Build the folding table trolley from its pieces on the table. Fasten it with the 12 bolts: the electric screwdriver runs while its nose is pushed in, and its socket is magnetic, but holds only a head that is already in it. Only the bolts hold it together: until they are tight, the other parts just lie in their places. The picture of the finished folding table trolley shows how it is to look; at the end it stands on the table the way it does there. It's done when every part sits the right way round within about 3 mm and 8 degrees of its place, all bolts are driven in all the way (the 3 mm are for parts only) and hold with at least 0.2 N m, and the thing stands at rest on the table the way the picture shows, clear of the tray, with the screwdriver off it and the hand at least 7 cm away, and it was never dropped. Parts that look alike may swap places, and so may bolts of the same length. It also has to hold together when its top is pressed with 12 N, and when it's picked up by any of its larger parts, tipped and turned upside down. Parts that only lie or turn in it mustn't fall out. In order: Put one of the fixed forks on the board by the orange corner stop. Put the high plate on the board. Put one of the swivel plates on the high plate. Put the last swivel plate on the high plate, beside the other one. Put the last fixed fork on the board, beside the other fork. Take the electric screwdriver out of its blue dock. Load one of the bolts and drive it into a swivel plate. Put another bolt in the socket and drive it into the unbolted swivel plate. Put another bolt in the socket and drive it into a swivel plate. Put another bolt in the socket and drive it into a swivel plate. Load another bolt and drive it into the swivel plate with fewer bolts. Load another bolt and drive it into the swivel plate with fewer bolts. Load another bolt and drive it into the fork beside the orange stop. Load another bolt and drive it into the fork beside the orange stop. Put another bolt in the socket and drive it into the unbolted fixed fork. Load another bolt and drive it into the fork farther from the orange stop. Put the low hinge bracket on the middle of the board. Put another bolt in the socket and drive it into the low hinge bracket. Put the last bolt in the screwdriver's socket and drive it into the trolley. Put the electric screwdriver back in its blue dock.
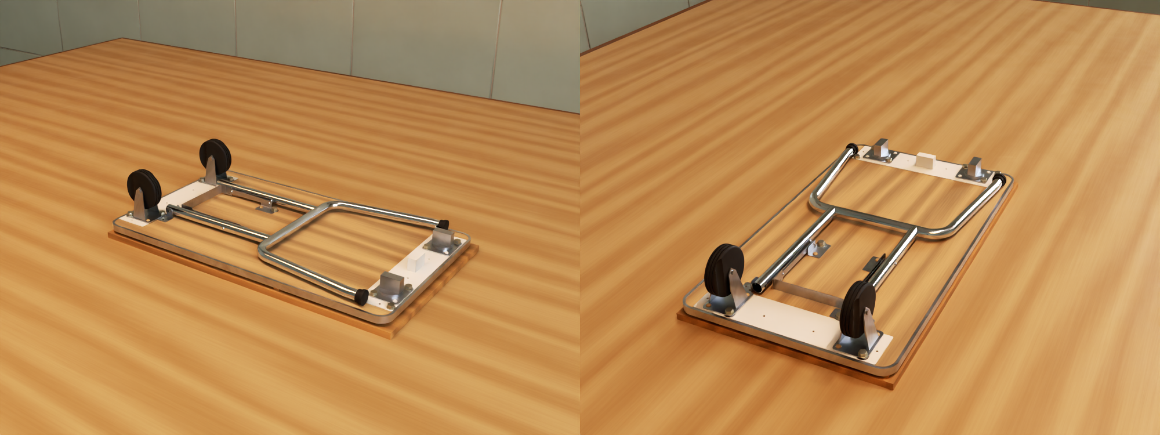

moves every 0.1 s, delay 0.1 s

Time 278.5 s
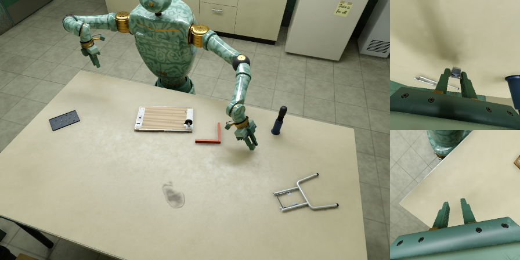C550 R367734567512599497571489431028e322701628 L581766448548578461563501578026e567708538

R539491474493491489500 L473481514503500508500
R541490473492491489500 L465486518503500510500
R541489472492491489500 L459491520504500511500
R540489471492491489500 L455492522505500513500
R539490471492491489500 L452491523505501513500
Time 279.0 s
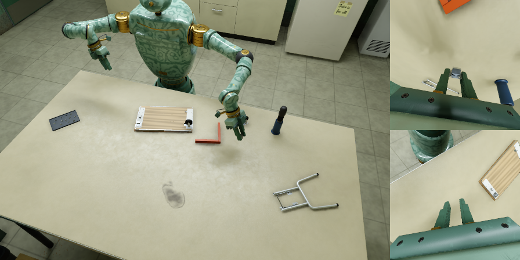C550 R389730553532594489578467446023e326704611 L563757456535587464562507578026e571703542

R539490471491491489503 L452490524505501513500
R538490472491492489500 L454491524506500513500e501493501
R538489472490492490496 L454492523506500513500
R539488471490492490500 L453493523506501513500
R539488471489493490500 L452492523505501513500
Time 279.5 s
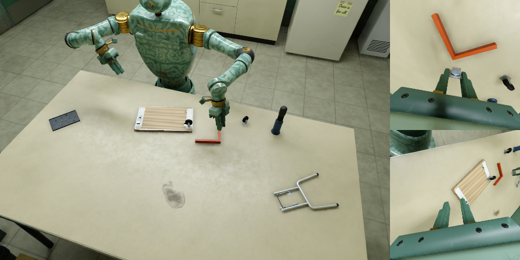C550 R410724537551584482577446466020e333709594 L538753468513595472561515578026e572701543

R538490473489493490500 L452491524505500513500
R535491475490493490500 L452490524506500513500
R530492478491494492500 L452490523506500513500e494494495
R523494483493496494500e516511486 L452489524506501513500
R515496489495498496500 L452489525506501513500
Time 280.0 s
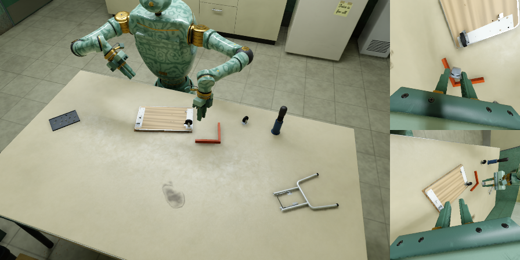C550 R428719524566571477570430485020e344714582 L512748480490598481557521579026e570699541

R508498494497499497500 L454491525506500513500
L455490524506500513500
L455489524506501513500
L454489523506501512500e489496491
L453490523506501512500
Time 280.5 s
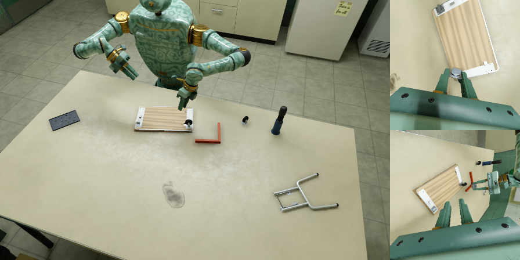C550 R431719522569568475567427488020e347717579 L488742493468594491552526581026e566698537

L453490524506500513500
L454490524506500513500
L453488524507501513500
L454488524507501512500
L454488524507501512500e482500489
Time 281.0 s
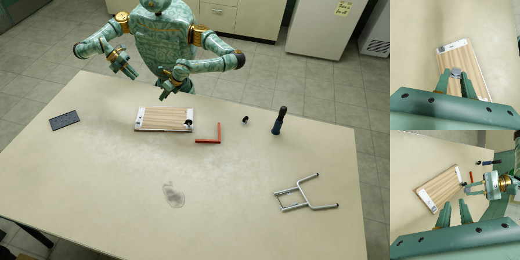C550 R431719521569568475567427488020e347717579 L463737505448586501547527584026e559698532

L457488522506501512500
L462489520505500510500
R500500500 L470492515504500508500
L480495510503500506500
L489497507
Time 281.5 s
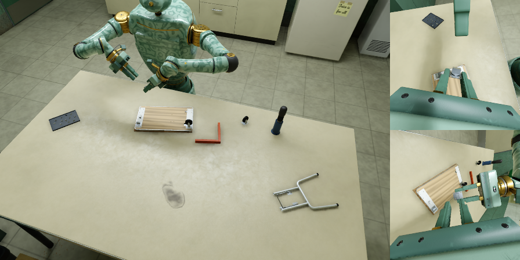C550 R431719521569568475567427488020e347717579 L443732515435575509544527586026e550699526

hold
L499499501500500501500
hold
hold
hold
hold
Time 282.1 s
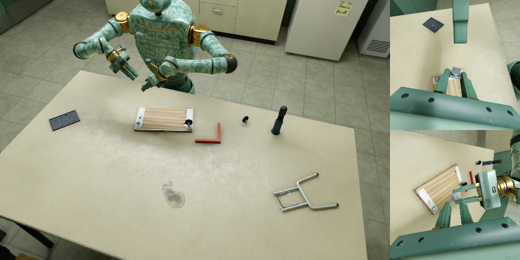C550 R431719521569568475567427488020e347717579 L442731516433573510543528586026e549700526

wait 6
R501500500
R503502500499500500500
R506505499499500499500
R509509497499499498500
R511511495499499498500
R513512494498499499500
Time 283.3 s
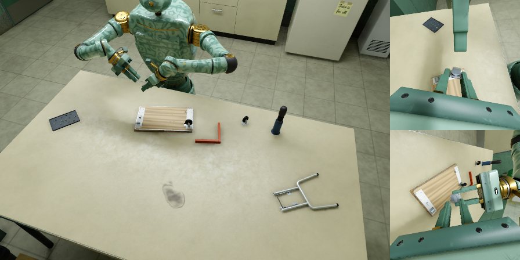C550 R434722520571566475566425490020e348719579 L442731516433573510543528586026e549700526

R513511494498500499500
R512510495
R510509497
R507506498
R504504499
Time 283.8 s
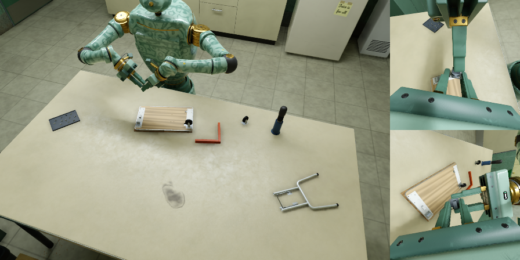C550 R440728517572565474565424491020e352723576 L442731516433573510543528586026e548699526

R502502499
R501501500
hold
R500500501500500500480
hold
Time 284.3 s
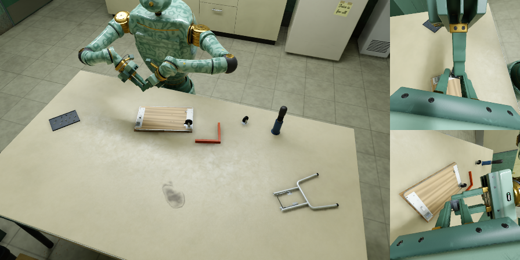C550 R441729517572565474565424491020e353724576 L442731516433573510543528586026e549700526

hold
hold
L501499501
hold
R500499500
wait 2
L500499501500501500514
L500499501500501500511
hold
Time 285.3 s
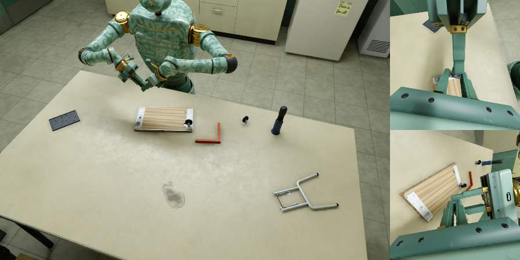C550 R441729517572565474565424491007e353723576 L442731516433573510543528586031e548700526

hold
hold
L502498500
L505495500
L509490499
L512486498
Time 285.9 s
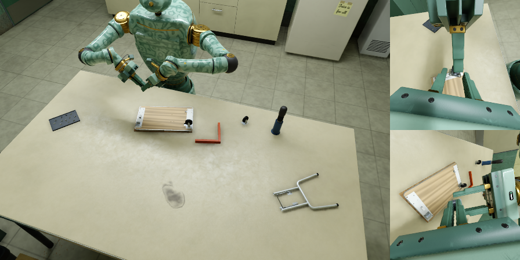C550 R441729517572565474565424491007e353723576 L443730516433573510543527586037e549699526

L514483498
L514483499
L512486499
L509490499
L506495499
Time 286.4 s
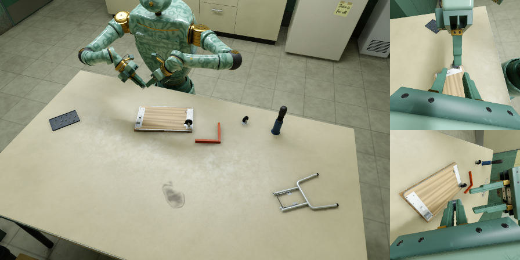C550 R441729517572565474565424491007e353723576 L450722514433573510543528586037e554697529

hold
hold
hold
hold
L500499501
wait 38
R500500501501501500500 L502498501500499500500
R499501501503502500500 L506497502500498499500
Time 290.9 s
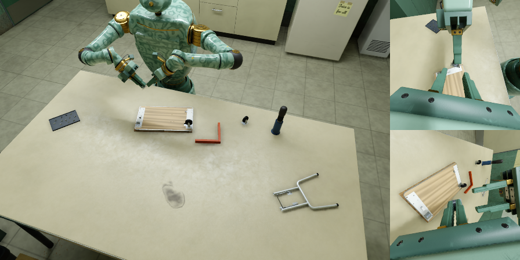C550 R441729517572565474565424491007e353723576 L451722514433573510543528586037e555696530

R499503501505504501500 L514495503501497498500
R499505500508506501500 L522494503503494497500
R498508500511508502500 L531494503504491495500
R497510500512509502500 L537495504505489494500
R497510500513510503500 L539495506505488493500e526492522
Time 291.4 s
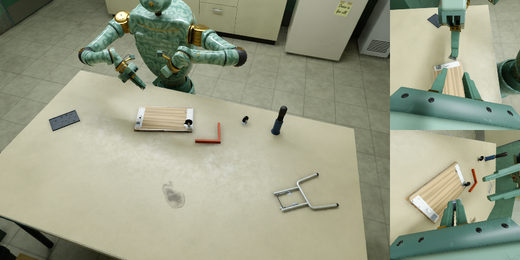C550 R440731517568569476565428476007e354722575 L460719515436576507536522591037e562694534

R497509501513511503500 L540496508505487493500
R497510500513512503500 L541496508506486492500
R496510500513511503500 L541496507506486493500
R496510500512511503500 L541497506505486493500
R498510500512512503500 L541498506505486493500
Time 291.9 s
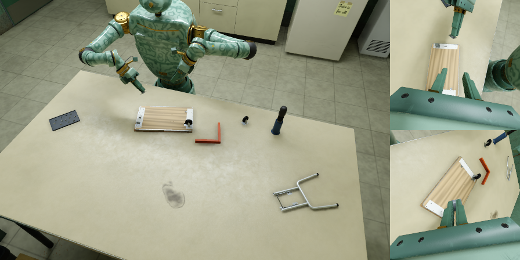C550 R438737516560578481560441447007e356721572 L482717519445583499514510599037e575693547

R498510499512513503500 L540498507504486493500
R497510499512513504500 L541498509504485493500
R497510500511512504500 L537497508504487494500
R498510501510513504500 L532497506503489495500
R497510501510513504500 L524498504502492496500
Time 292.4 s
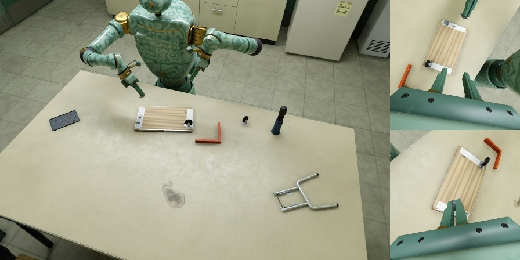C550 R437743516551585486548459423007e358719570 L503716522455589493488502599037e584697560

R496509500510513504500 L516499503502495497500
R497509499510513505500 L508499502
R497510500510514505500 L503499501500499499500
R497510500509514505500
R496509500509514505500e508501497
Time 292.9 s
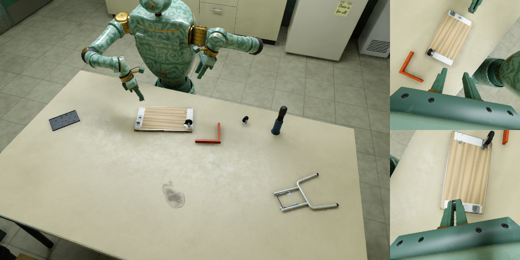C550 R435749516540591492528479406007e362717567 L510716524459591491479500598037e587699565

R497509500508514505500
R497510500508514505500
R496512500507512505500
R496514500506510504500
R498518501504507503500
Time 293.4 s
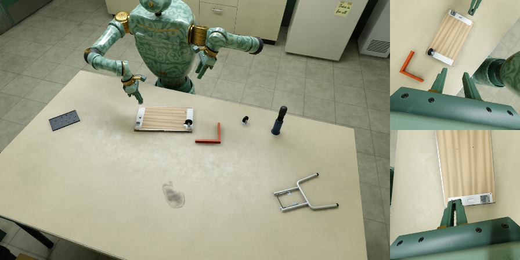C550 R433755516530595497505495400007e366717566 L510716524460591491479500598037e587698565

R499522501502504502500
R499522501501502501500
R499520500
R499515500
R500509500
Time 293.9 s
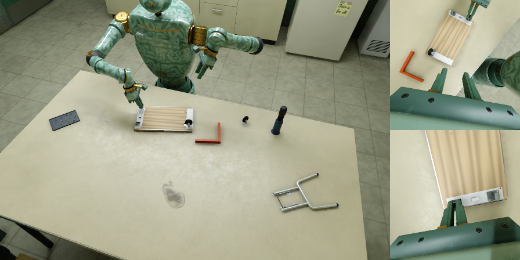C550 R432766516527596499497500400007e367722566 L510716524460591491479500598037e587698565

R500504500
hold
hold
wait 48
R500500500500500501500
R500501500
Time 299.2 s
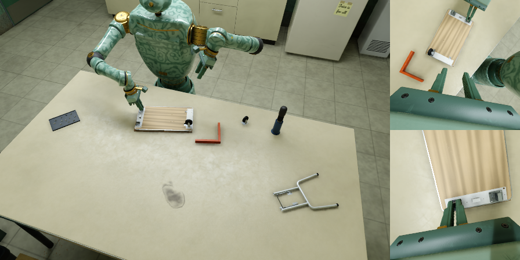C550 R432769515527596499497500400007e367723566 L510716524460591491479500598037e587698565

R501501501
R501502502
R500502502
R500502501
R500502500
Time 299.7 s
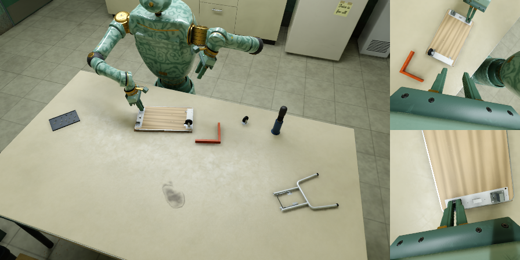C550 R432770516526597499497500400007e368724566 L510716524460591491479500598037e587698565

R501502500
hold
hold
hold
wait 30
R501500501500500500525
